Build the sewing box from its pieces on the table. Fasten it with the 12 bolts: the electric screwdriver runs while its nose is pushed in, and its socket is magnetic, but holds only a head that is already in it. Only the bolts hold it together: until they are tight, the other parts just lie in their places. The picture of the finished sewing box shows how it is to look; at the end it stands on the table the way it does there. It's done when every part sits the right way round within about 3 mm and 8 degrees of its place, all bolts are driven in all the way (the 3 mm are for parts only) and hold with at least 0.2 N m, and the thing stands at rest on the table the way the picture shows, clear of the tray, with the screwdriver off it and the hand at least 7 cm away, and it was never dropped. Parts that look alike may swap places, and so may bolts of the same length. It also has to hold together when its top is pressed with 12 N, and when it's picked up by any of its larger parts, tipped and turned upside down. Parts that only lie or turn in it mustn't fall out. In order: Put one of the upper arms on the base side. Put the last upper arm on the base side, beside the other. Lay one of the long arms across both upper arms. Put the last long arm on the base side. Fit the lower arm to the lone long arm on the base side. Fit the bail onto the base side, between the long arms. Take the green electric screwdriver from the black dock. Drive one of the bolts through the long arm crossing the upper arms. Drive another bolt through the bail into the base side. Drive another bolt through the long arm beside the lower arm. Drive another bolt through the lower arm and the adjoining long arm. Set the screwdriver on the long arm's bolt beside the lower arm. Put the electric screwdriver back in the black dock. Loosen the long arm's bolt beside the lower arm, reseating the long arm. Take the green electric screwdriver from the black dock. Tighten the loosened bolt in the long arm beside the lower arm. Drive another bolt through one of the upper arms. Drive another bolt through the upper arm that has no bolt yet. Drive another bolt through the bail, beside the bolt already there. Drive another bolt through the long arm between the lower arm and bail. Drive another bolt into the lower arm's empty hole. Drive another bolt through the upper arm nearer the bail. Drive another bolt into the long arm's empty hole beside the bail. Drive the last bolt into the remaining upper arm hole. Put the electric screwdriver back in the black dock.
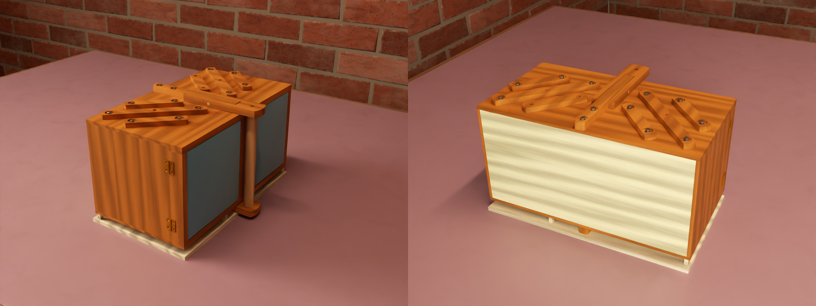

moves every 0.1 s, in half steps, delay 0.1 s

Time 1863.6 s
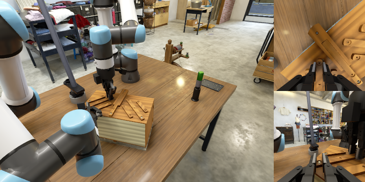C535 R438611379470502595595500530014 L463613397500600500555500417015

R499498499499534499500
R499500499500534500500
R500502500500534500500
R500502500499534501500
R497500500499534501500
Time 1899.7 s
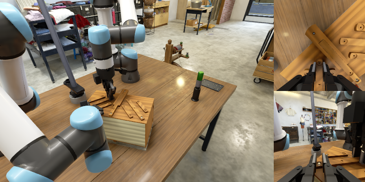C535 R439610379459503591591499541014 L464612396502600501553500415015

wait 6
L501500499500502500500
hold
L500500500
hold
hold
L500502500
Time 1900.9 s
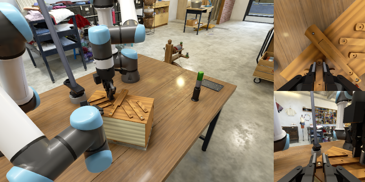C535 R439610379459503591591499541014 L464612396502600501552500415015

L500502500499500501500
L500502500
hold
L500502500500500503500
hold
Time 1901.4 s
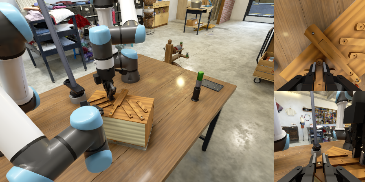C535 R439610379459503591591499541014 L464613396501600500552500415015

L500502500
hold
L500502500499500501500
hold
hold
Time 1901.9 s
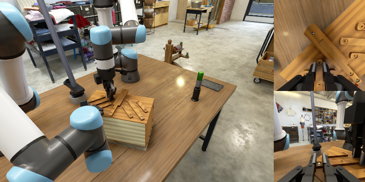C535 R439610379459503591591499541014 L464613396500600500552500415015

L500504500
hold
hold
hold
hold
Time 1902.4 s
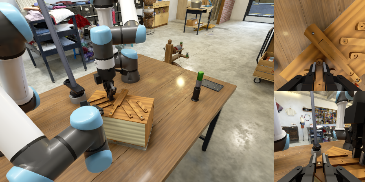C535 R439610379459503591591499541014 L464613396500600500552500415015

hold
hold
hold
hold
hold
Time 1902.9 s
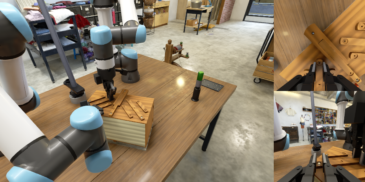C535 R439610379459503591591499541014 L464613396500600500552500415015

hold
hold
hold
hold
hold
